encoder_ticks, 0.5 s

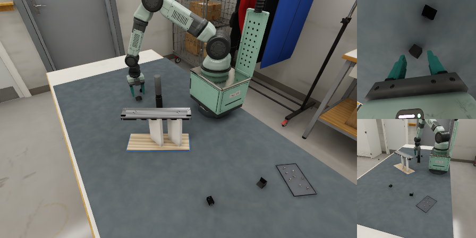R joints 45 54 4 106 -10 21 -113, 342 -339 813, -2 1 -100, -98 17 2, 55. Camera 703 676 1482, -42 -64 -65, -84 55 0
2562,2659,2094,3254,1933,2291,758,55

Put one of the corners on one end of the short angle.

2555,2710,2086,3230,1922,2260,761,55
